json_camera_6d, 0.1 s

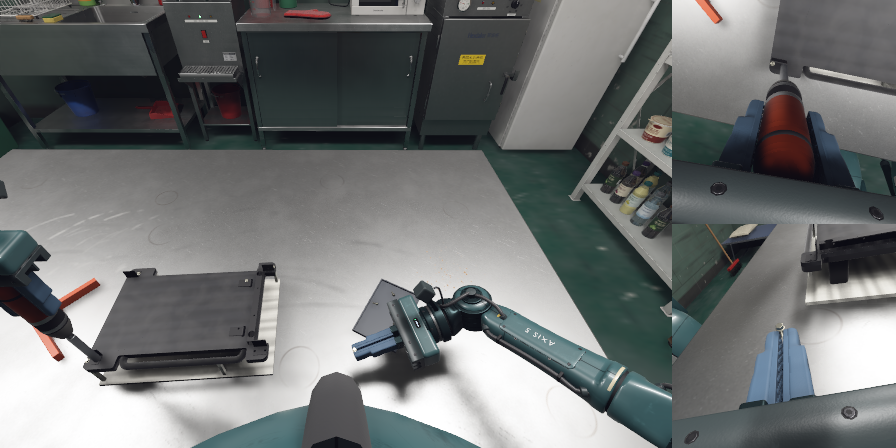R 42 220 558, -93 36 0, -26 -68 69, 2. L -406 109 431, 0 72 70, 100 -2 3, 34. Base. Head 0 44. Camera 1381, 0 -72 -69
{"right": {"position": [0.042, 0.220, 0.558], "rotation": [-0.250, -0.645, -0.722, -0.256, -0.675, 0.691], "gripper": 0.002}, "left": {"position": [-0.406, 0.109, 0.431], "rotation": [-0.031, -0.696, 0.717, 1.000, -0.018, 0.025], "gripper": 0.034}, "base": [0.000, 0.000, 0.000], "head": [0.001, 0.767]}

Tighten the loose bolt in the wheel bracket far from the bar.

{"right": {"position": [0.042, 0.220, 0.559], "rotation": [-0.251, -0.645, -0.722, -0.256, -0.675, 0.692], "gripper": 0.004}, "left": {"position": [-0.405, 0.113, 0.434], "rotation": [-0.031, -0.694, 0.719, 1.000, -0.021, 0.023], "gripper": 0.024}, "base": [0.000, 0.000, 0.000], "head": [0.001, 0.766]}
